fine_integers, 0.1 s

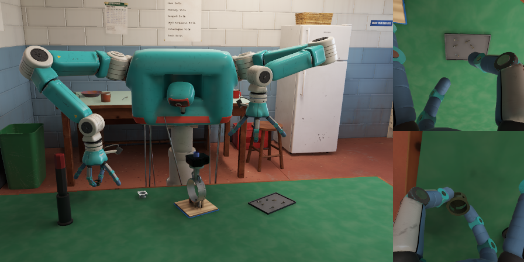R 322 -321 66, -2 2 -100, 92 -39 -2, 19, tips 0 -17 123, 89 0 114, 0 16 123, -89 0 114. L 355 246 238, 1 0 -100, -98 21 -1, 35, tips 0 24 123, 90 0 114, 0 -24 123, -96 0 108. Base. Camera 1522 -62 587, -96 8 -27, 8 100 1
32250,-32059,6555,-25987,-17248,97,1947,0,-1680,12299,8896,0,11422,0,1607,12298,-8941,0,11416,35506,24588,23816,-19746,24378,-68,3502,0,2435,12283,8995,0,11386,0,-2407,12291,-9627,0,10826,0,0,0

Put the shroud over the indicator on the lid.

32272,-31283,11484,-25590,-16827,145,470,0,-1492,12155,8888,0,11430,0,1291,12138,-8944,0,11417,35492,24595,23847,-19738,24379,-72,3544,0,2398,12278,9389,0,11030,0,-2424,12287,-9633,0,10819,9,0,0
